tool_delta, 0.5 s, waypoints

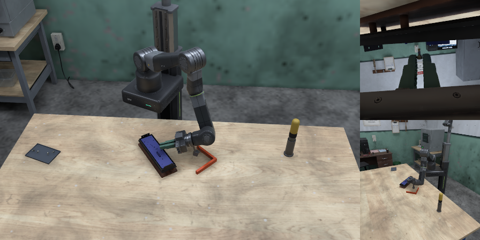R -104 1269 1342, -96 28 1, -1 0 -100, 8. Base. Camera 1344, -1 64 77, 100 2 0

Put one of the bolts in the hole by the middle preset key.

R505499502500502499492 B500500500
